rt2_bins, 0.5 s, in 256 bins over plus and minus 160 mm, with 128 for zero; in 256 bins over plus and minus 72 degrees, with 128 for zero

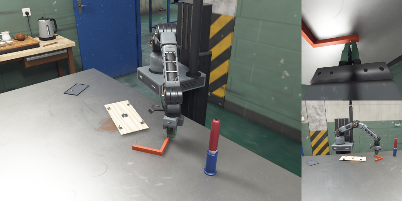R 305 521 802, 1 -1 -100, -72 -69 0, 5. Base. Camera 825 1337 1477, -40 -79 -47, -89 46 -2

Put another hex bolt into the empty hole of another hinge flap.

0 136 92 142 128 128 101 240 128 128 128
